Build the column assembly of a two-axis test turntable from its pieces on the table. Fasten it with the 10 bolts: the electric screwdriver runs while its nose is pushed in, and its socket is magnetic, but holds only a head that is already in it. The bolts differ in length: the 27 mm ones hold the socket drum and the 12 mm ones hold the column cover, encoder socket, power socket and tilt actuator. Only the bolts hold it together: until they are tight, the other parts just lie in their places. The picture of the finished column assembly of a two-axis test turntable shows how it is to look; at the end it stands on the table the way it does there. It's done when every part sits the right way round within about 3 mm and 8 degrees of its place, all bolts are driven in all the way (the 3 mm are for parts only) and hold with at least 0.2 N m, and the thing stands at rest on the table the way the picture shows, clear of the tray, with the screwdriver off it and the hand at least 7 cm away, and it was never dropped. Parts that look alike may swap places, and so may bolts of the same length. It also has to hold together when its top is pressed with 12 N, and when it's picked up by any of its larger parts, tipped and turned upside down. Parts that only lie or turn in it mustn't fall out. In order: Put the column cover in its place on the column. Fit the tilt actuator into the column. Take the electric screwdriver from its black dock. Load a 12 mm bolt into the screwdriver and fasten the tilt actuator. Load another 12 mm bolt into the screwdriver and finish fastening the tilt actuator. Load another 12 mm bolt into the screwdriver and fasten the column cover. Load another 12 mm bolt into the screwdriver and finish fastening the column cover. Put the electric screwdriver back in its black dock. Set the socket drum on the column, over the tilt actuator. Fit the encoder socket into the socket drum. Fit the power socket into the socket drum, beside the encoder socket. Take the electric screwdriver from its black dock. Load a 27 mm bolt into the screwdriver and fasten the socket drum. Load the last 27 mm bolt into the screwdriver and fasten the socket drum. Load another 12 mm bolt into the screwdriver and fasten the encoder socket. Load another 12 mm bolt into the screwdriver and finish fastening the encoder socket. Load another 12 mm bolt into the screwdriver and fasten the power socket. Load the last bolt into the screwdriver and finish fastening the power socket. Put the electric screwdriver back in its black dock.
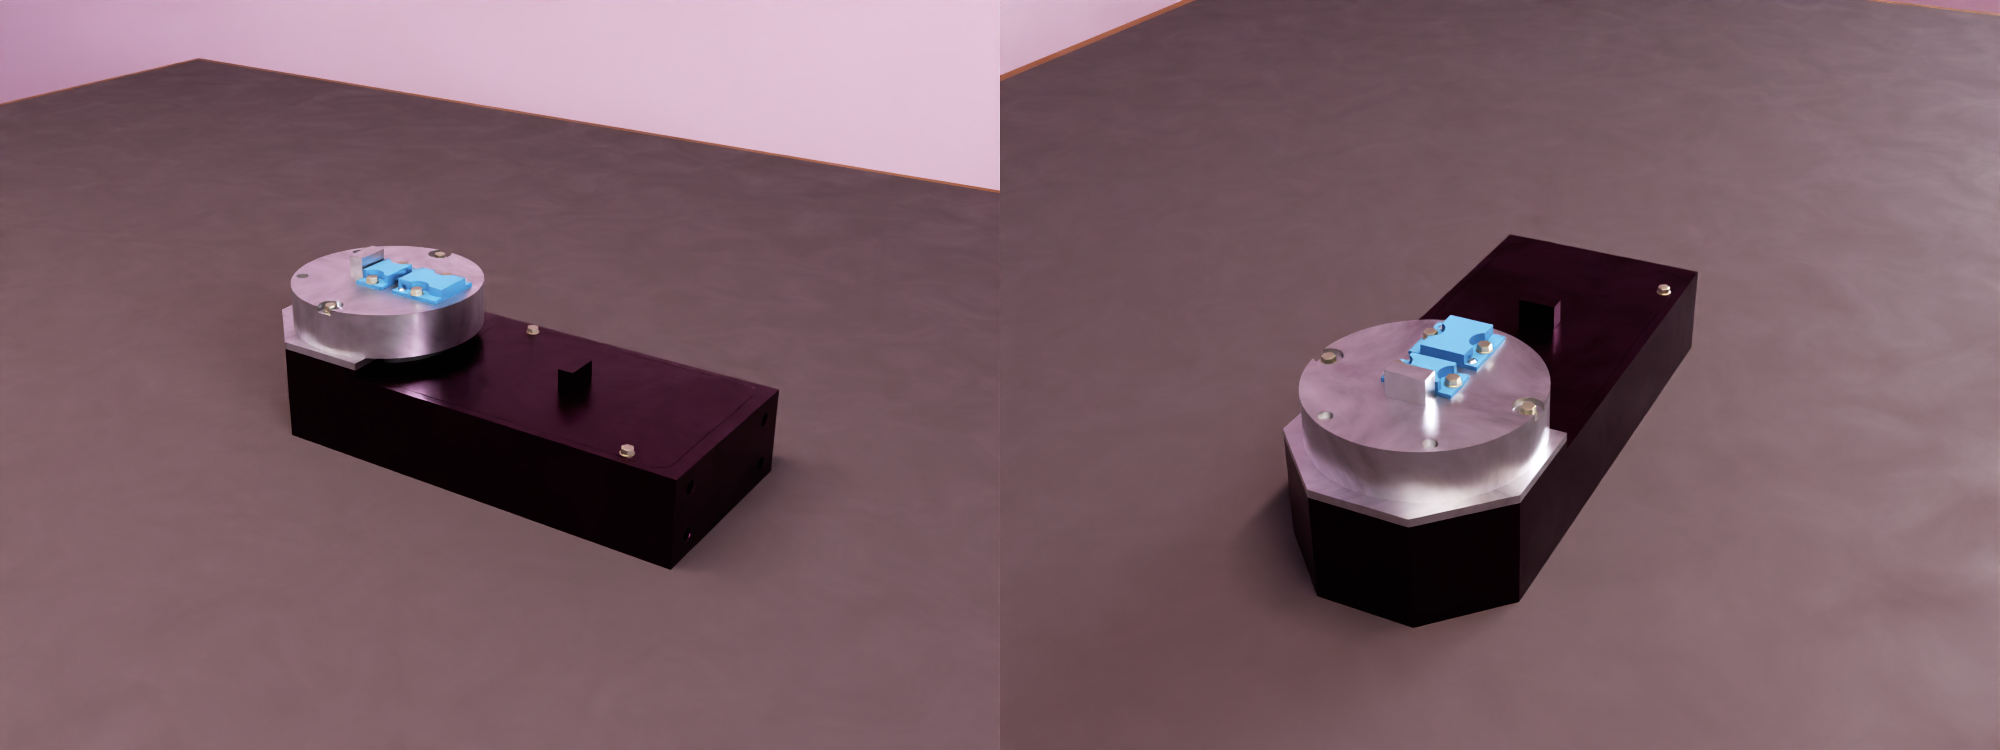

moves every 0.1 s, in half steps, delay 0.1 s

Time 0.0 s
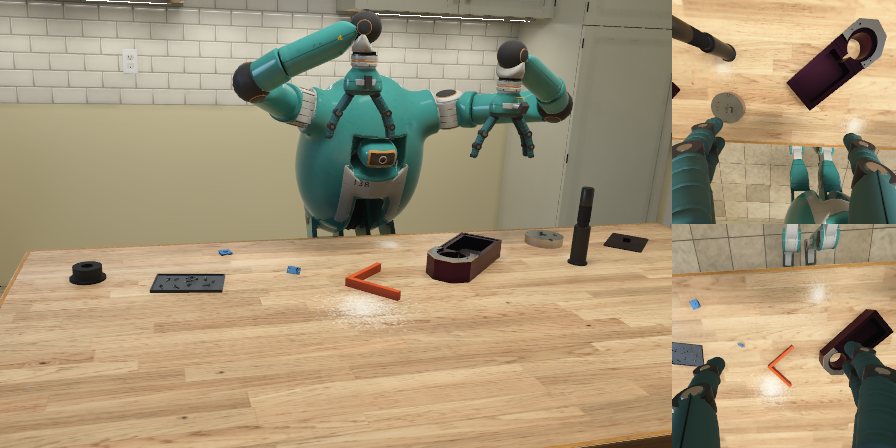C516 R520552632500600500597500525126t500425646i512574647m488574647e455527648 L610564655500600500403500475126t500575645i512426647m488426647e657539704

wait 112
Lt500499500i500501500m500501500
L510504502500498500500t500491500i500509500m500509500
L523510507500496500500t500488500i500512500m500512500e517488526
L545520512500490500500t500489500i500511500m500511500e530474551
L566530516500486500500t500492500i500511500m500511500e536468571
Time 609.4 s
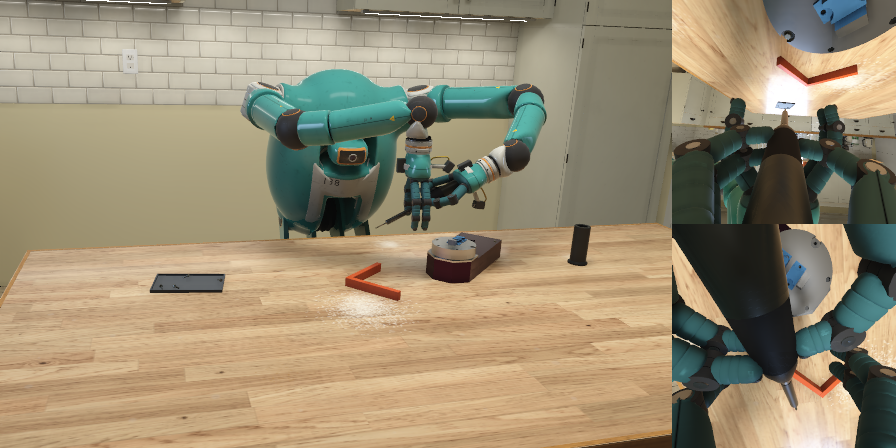C516 R551596609500600500511500401100t500441646i512558647m488558646e482552634 L558587611413545480523501403019t500520629i512483630m488485630e632536689

R478506495
R455512490500498500500
R430522483
R415524478
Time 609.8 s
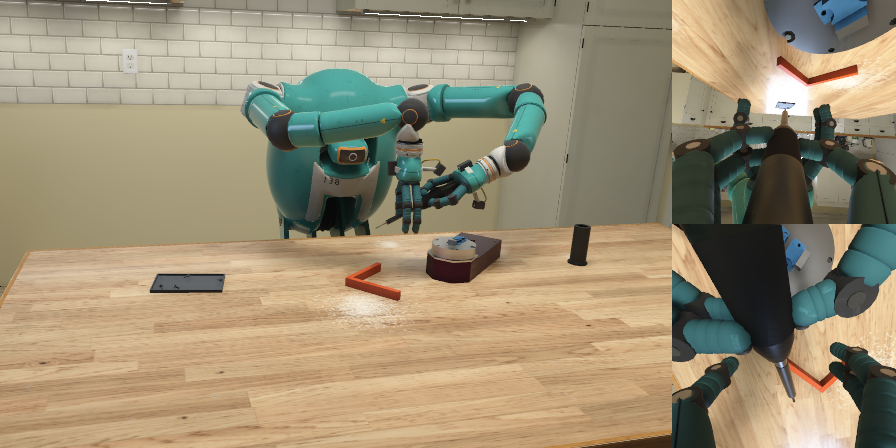C516 R544598607500600500512500401100t500441646i512558647m488558646e477553633 L558588611413545480523501403019t500520629i512483630m488485630e632536689

R407528476
R403528475
R403528475
R405528478e415510504
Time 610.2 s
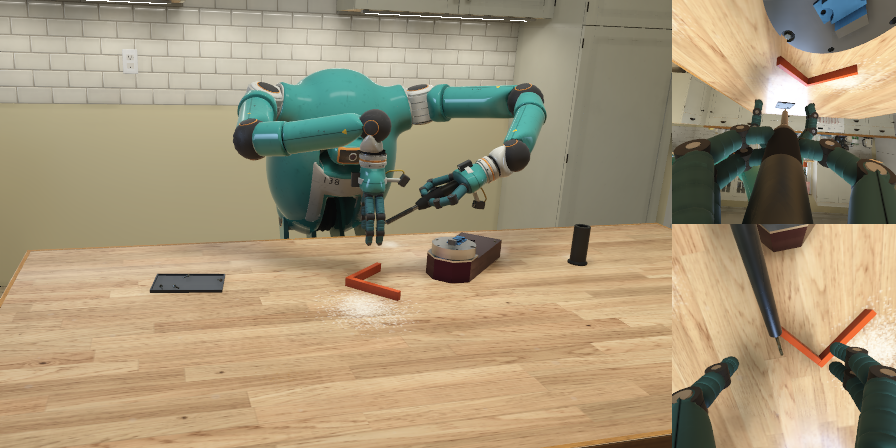C516 R523604602500600500512500401100t500441646i512558647m488558646e458559631 L558587611413545480523501403019t500520629i512483630m488485630e632536689

R409526478
R426522482
R448516487
R471508492
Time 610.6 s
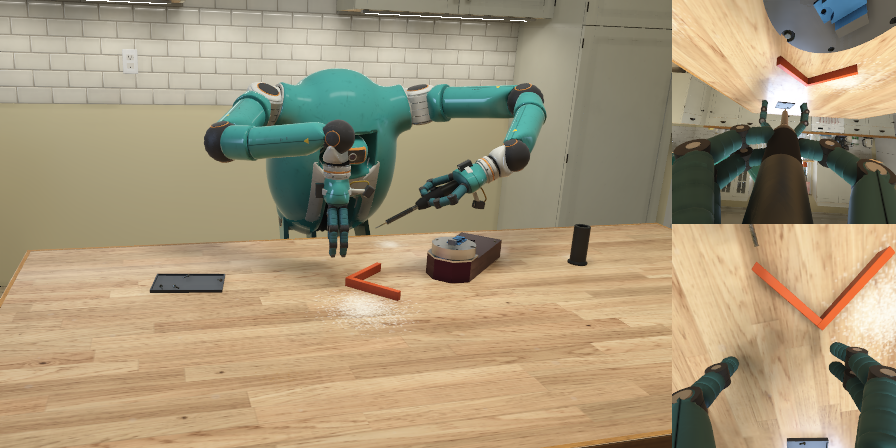C516 R505609598500600500512500401100t500441646i512558647m488558646e441561632 L558587611413545480523501403019t500520629i512483630m488485630e632536689

R488502497
hold
hold
hold
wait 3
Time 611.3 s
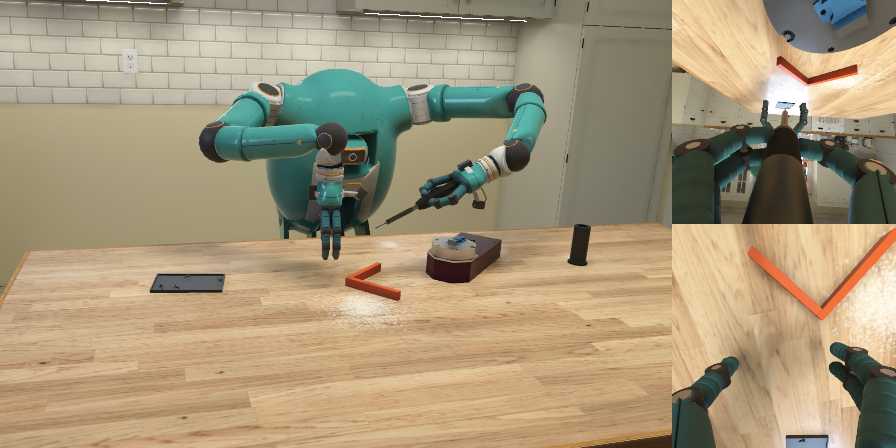C516 R503610597500600500512500401100t500441646i512558647m488558646e438561633 L558587611413545480523501403019t500520629i512483630m488485630e632536689

hold
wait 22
R502500502 L500498500
R508500510500498500500 L500490500
R517500524500494500500 L500482502
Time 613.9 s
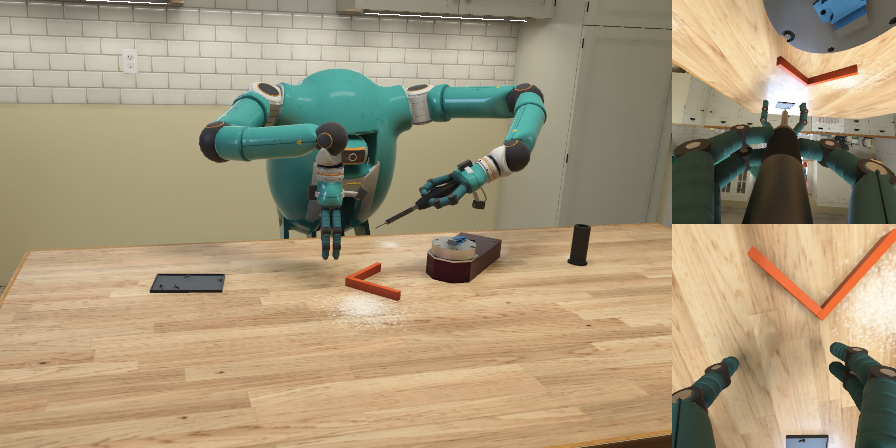C516 R503610597500600500511500401100t500441646i512558647m488558646e438561633 L558587611413545480523501403019t500520629i512483630m488485630e632536689

R530500543500488500500 L505470507501502496500
R539500557500484500500 L514462513504502491500
R545498567500482500500 L531464527506500481500
R546498571500482500500 L548474543506500471500e512432541
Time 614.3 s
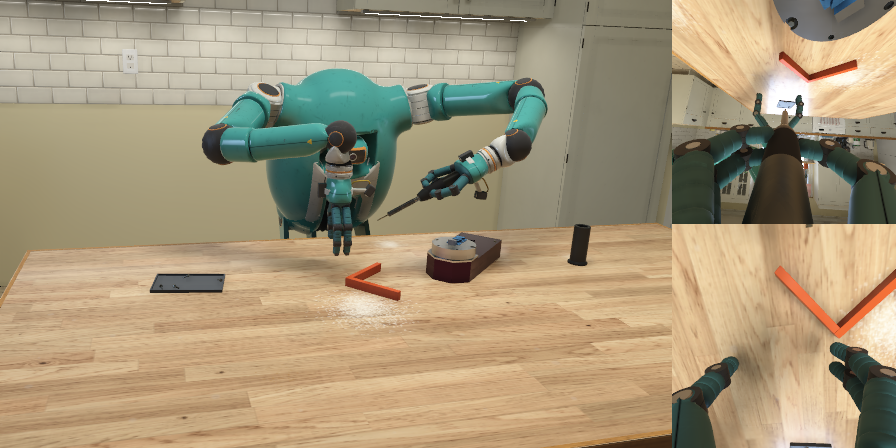C516 R509610606500600500520500402100t500441646i512558647m488558646e440563633 L559581612414548481522502403019t500520629i512483630m488485630e632532691

R545498569500482500500e528502496 L562482554508500463500
R540500562500482500500 L569488560509500457500e507432553
R528506549502488500500 L572500565512500453500
R523492527500492500500 L569484560510500453500
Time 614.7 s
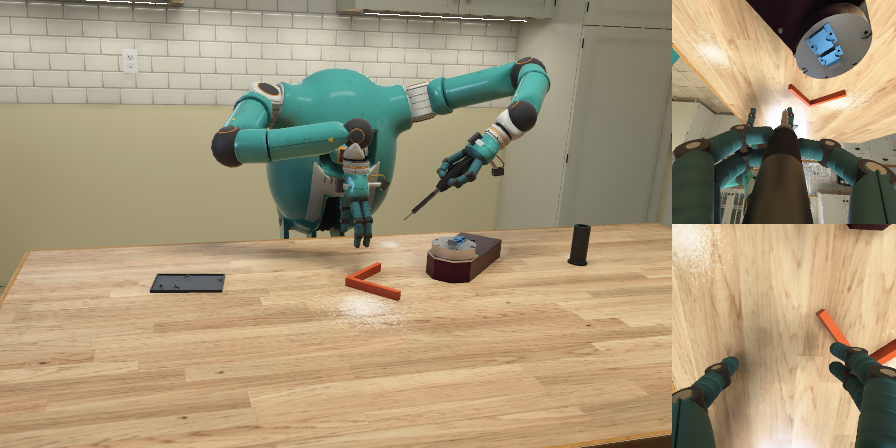C516 R518611621500600500533500406100t500441646i512558647m488558646e446564632 L572579624430570485523502403019t500520629i512483630m488485630e635518701

R511500517 L570494564512500453500
R503500505 L570494564512502453500e509478545
L570494564512502453500
L571496562510500453500e512498537
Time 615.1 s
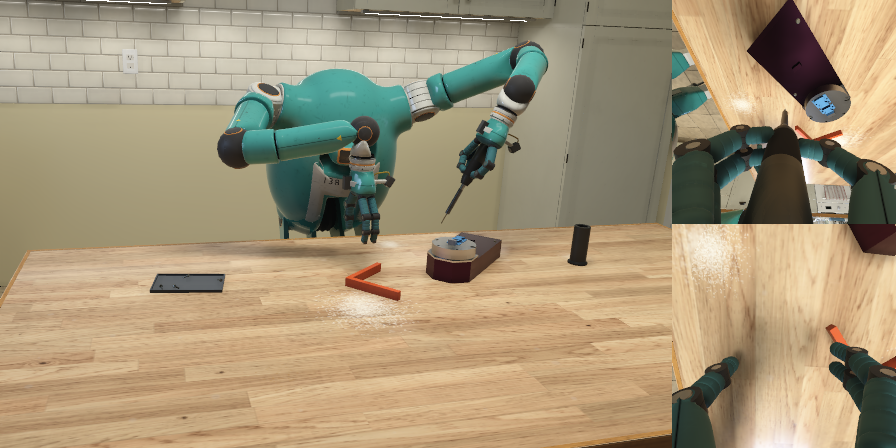C516 R521610625500600500537500407100t500441646i512558647m488558646e448564632 L588577637458590490524501403019t500520629i512483630m488485630e637509712

L567496559510500455500
L562496554511500459500e513508525
L546496543509500467500
L531500527507500479500
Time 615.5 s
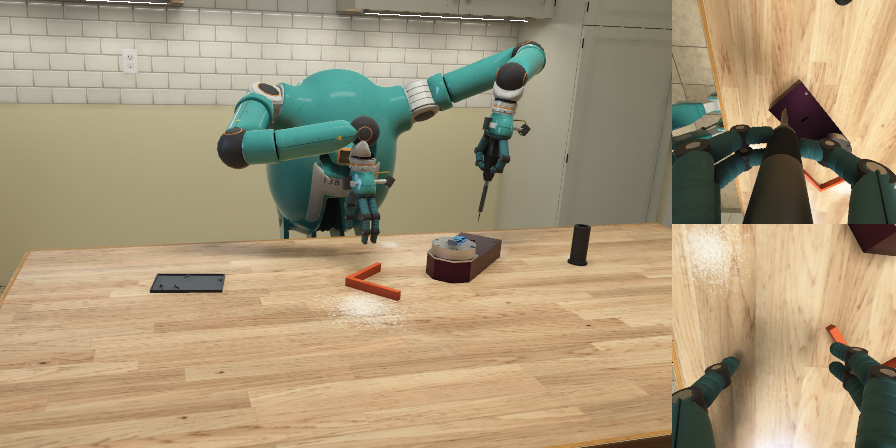C516 R521609625500600500536500407100t500441646i512558647m488558646e448564632 L604576651490599497524500403019t500520629i512483630m488485630e640510720

L516500514504502489500
hold
hold
hold
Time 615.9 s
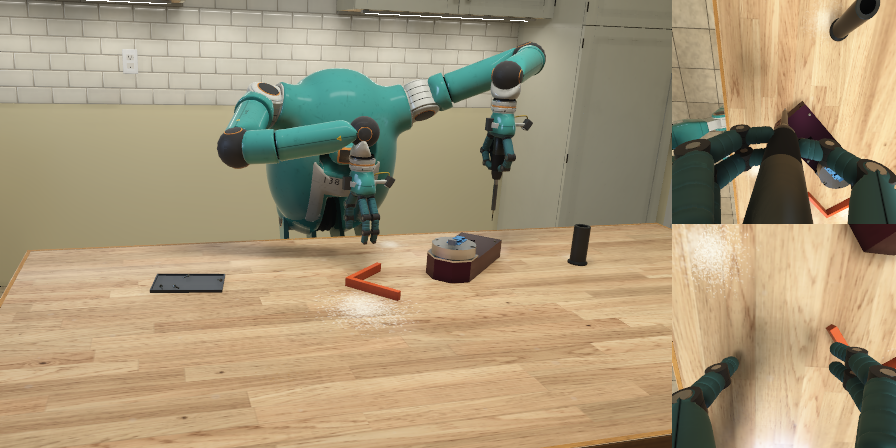C516 R521610625500600500536500407100t500441646i512558647m488558646e448564632 L608577655500600500524500403019t500520629i512483630m488485630e640510722

hold
hold
hold
hold
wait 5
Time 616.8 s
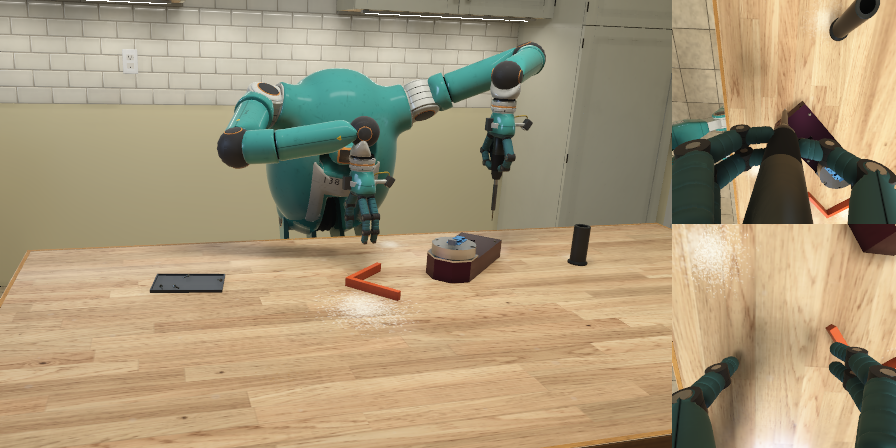C516 R521610625500600500536500407100t500441646i512558647m488558646e448564632 L608577654500600500523500403019t500520629i512483630m488485630e640510721

hold
hold
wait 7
Li500514493
hold
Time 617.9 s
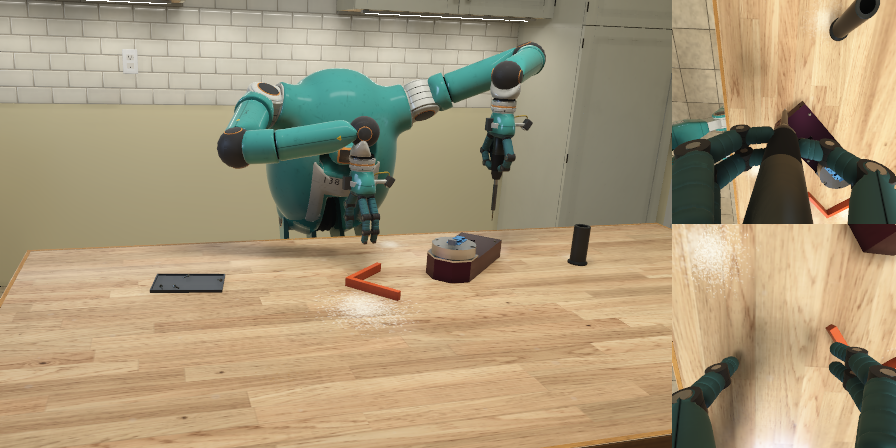C516 R521610625500600500536500407100t500441646i512558647m488558646e448564632 L608577654500600500523500403019t500520629i512483630m488485630e640510721

hold
hold
hold
hold
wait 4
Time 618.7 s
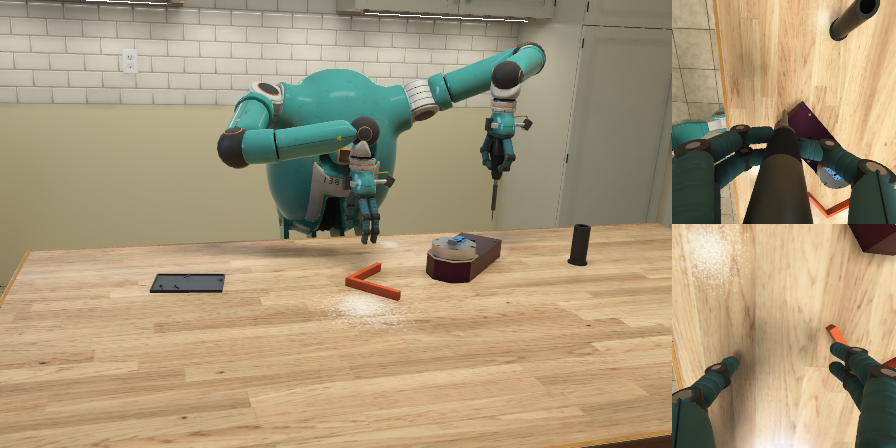C516 R521610625500600500536500407100t500441646i512558647m488558646e448564632 L608577654500600500523500403019t500520629i512483630m488485630e640510721

hold
hold
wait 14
Lt500487494
hold
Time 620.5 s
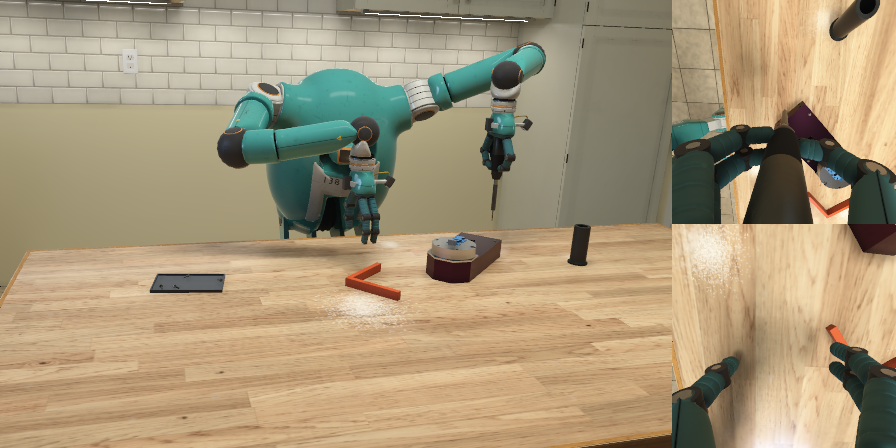C516 R521610625500600500536500407100t500441646i512558647m488558646e448564632 L608577654500600500523500403019t500520629i512483630m488485630e640510721

hold
Lt500487493
hold
hold
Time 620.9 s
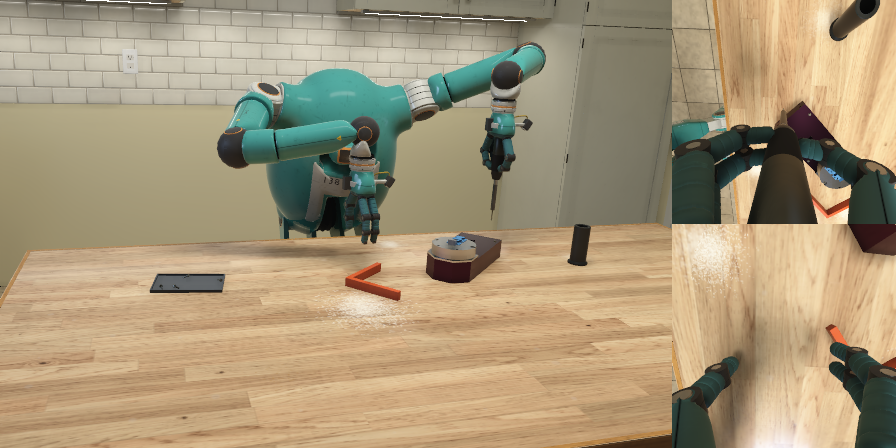C516 R521610625500600500536500407100t500441646i512558647m488558646e448564632 L608577654500600500523500403019t500520629i512483630m488485630e640510721

hold
hold
hold
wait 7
Li500513493m500509496
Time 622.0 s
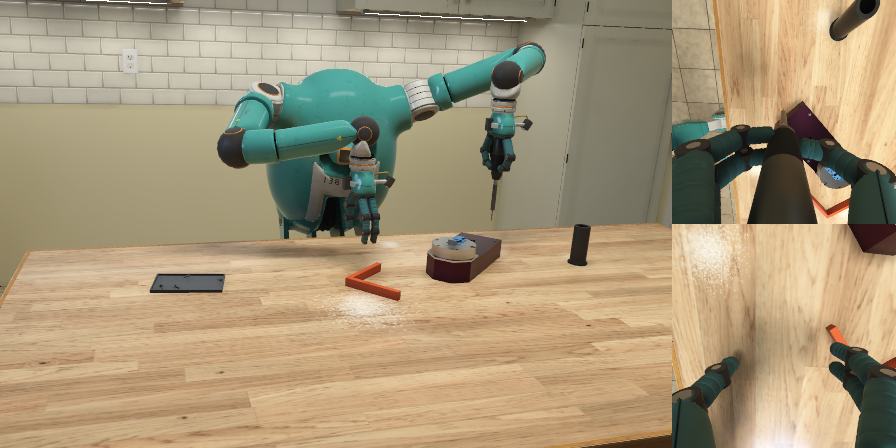C516 R521610625500600500536500407100t500441646i512558647m488558646e448564632 L608577654500600500523500403019t500520629i512483630m488485630e640510721

hold
hold
hold
hold
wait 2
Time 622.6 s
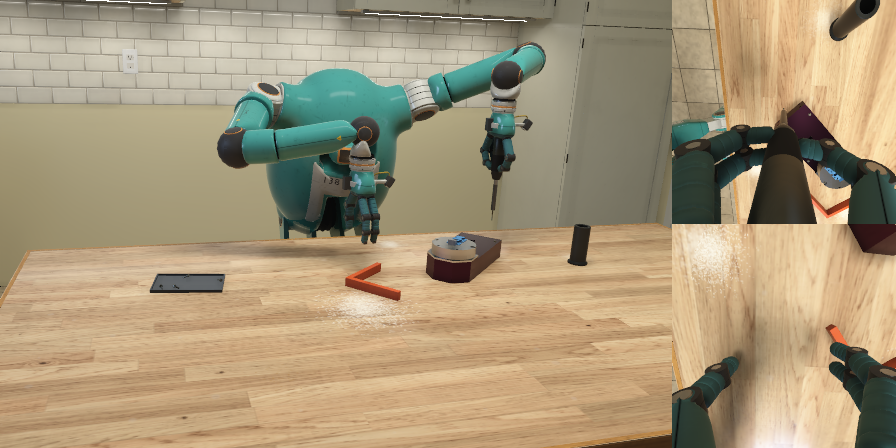C516 R521610625500600500536500407100t500441646i512558647m488558646e448564632 L608577654500600500523500403019t500520629i512483630m488485630e640510721

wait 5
L495498493
L488494479
L481490457
L471486434
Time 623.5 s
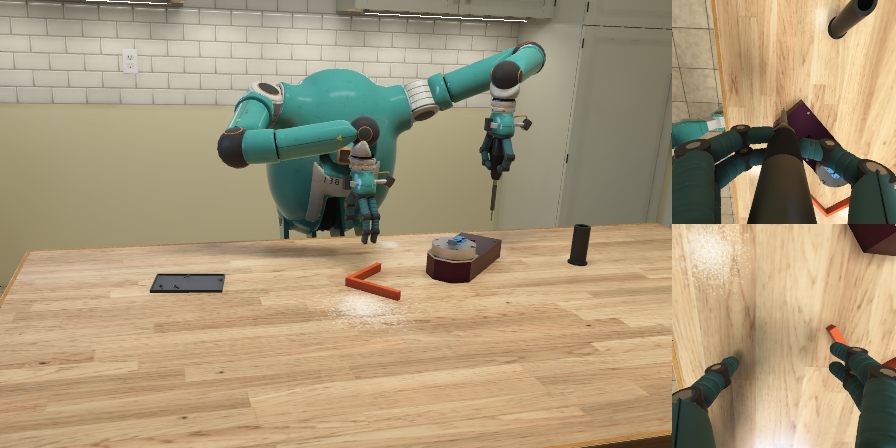C516 R522610625500600500536500407100t500441646i512558647m488558646e448564632 L607576652500600500523500403019t500520629i512483630m488485630e639509719

L464486419
L460484412e446482419
L460486410500500500500
L460484410
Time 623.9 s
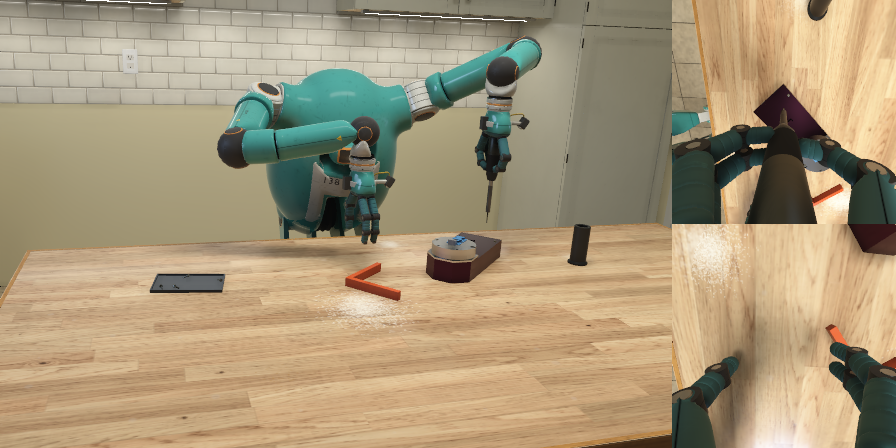C516 R522610625500600500536500407100t500441646i512558647m488558646e448564632 L600574635500600501523501403019t500520629i512483630m488485630e630505703

L458486409
L458490409500500500500
L461492414
L466496421
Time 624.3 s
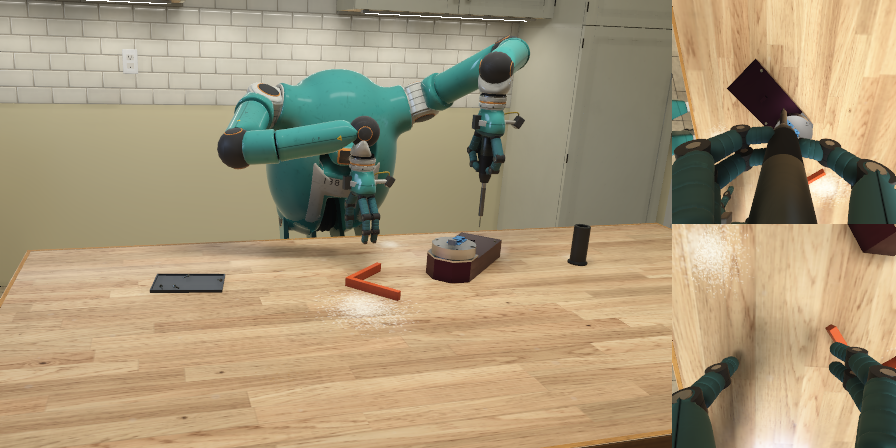C516 R522609625500600500536500407100t500441646i512558647m488558646e449564632 L591571615500600502523502403019t500520629i512483630m488485630e615507685

L476504442
L485514464
L494522482
L499526494
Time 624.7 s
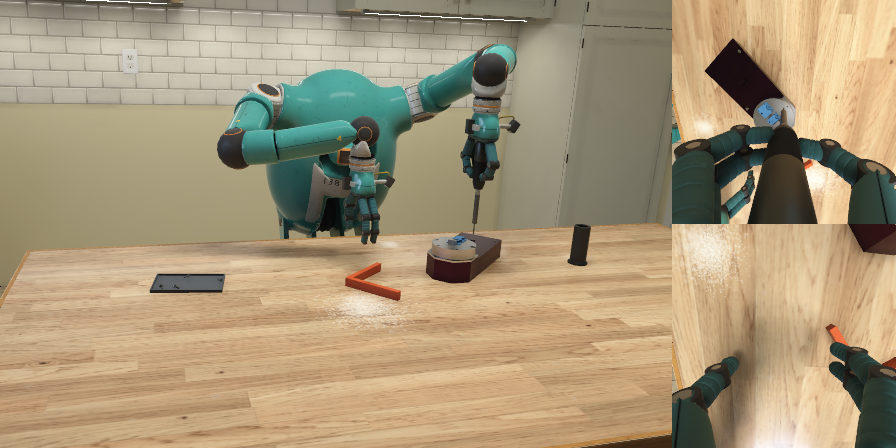C516 R521610625500600500536500407100t500441646i512558647m488558646e448564632 L585572602500600502523502403019t500520629i512483630m488485630e603512673

L500522500
L502514500
L502508500
hold
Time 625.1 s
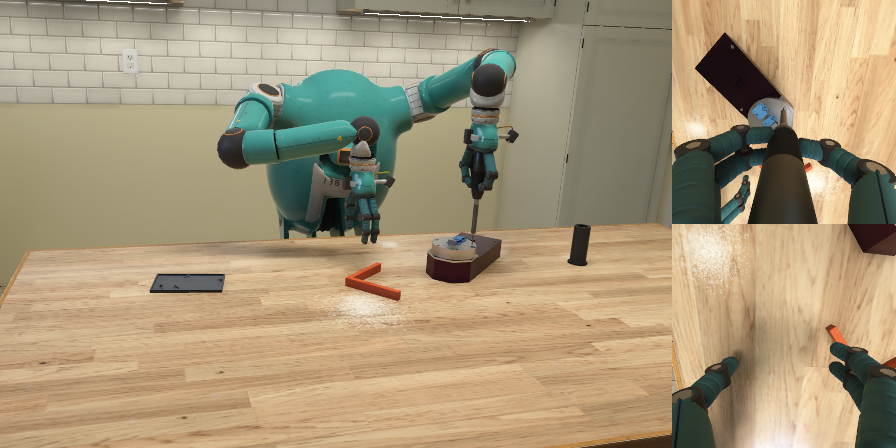C516 R521610625500600500536500407100t500441646i512558647m488558646e448564632 L584577601500600501523501403019t500520629i512483630m488485630e603515673

hold
hold
hold
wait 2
Lt500487492
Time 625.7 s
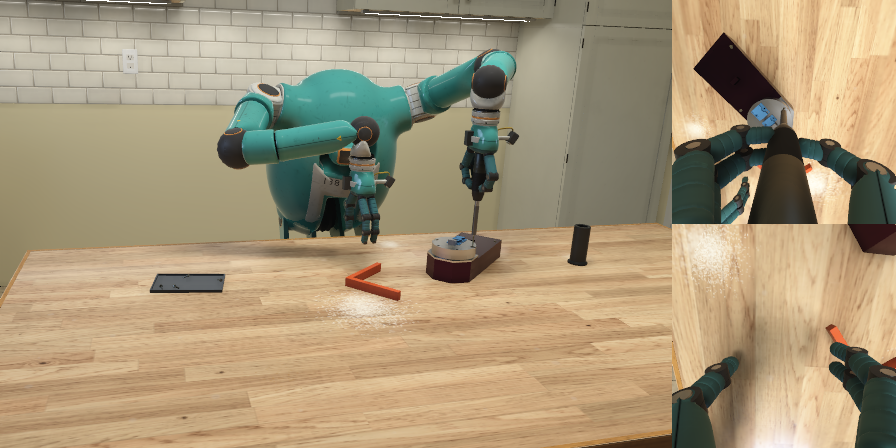C516 R521610625500600500536500407100t500441646i512558647m488558646e448564632 L585578601500600501523501403019t500520629i512483630m488485630e604515673

hold
hold
hold
hold
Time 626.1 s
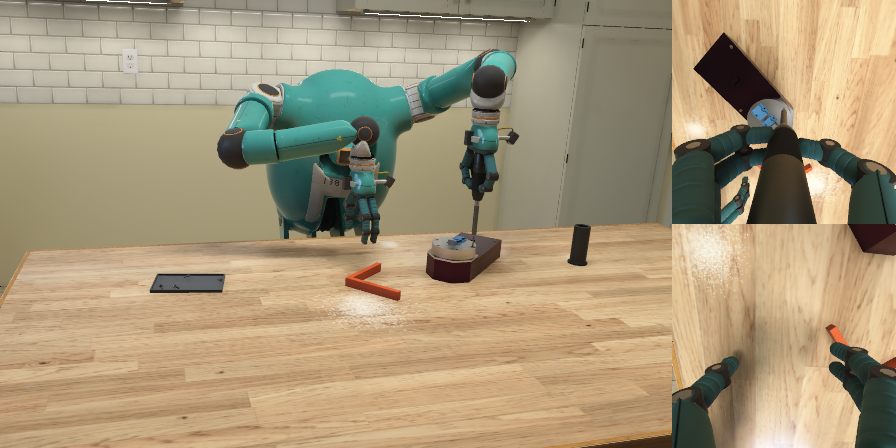C516 R521610625500600500536500407100t500441646i512558647m488558646e448564632 L585578601500600501523501403019t500520629i512483630m488485630e604515673

hold
hold
hold
hold
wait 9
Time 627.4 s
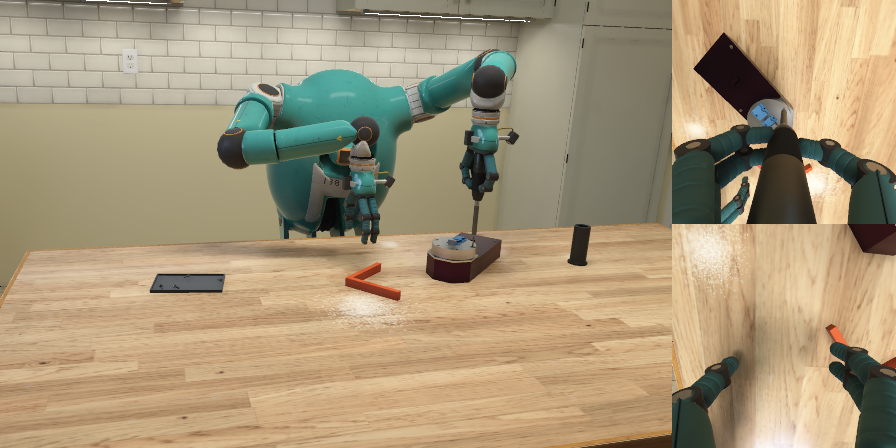C516 R521610625500600500536500407100t500441646i512558647m488558646e448564632 L585578601500600501523501403019t500520629i512483630m488485630e604515673

hold
hold
hold
hold
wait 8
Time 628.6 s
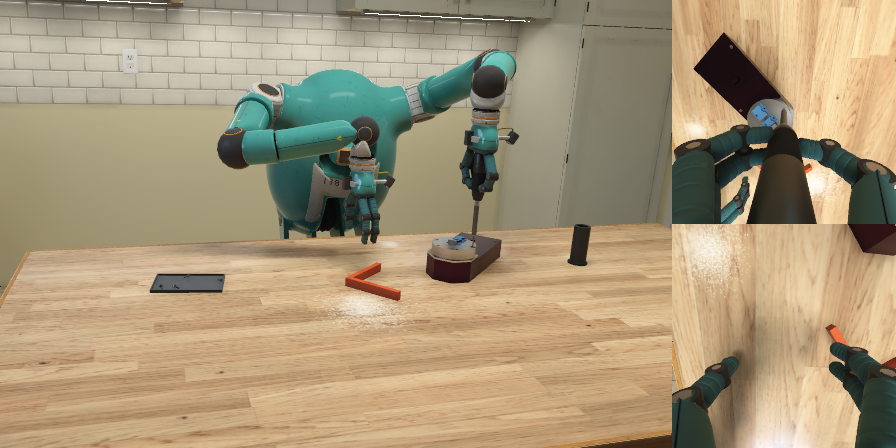C516 R521610625500600500536500407100t500441646i512558647m488558646e448564632 L585578601500600501523501403019t500520629i512483630m488485630e604515673

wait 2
L498498498
L498500498
L500504498
L502504500e496498499
Re500498500 L500504500
